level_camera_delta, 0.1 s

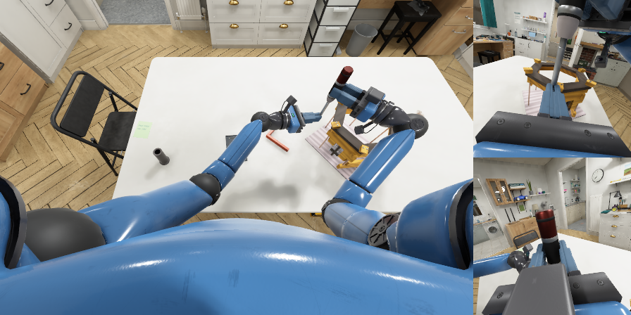R 319 447 456, -77 -1 64, 64 0 77, 30. L 306 589 457, 98 10 18, 18 0 -98, 2. Base. Head 0 64. Camera 826, 0 90 44, 100 0 0

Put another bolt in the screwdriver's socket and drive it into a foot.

R500502500500500500470 L500501499500500499498 B500500500 E501500
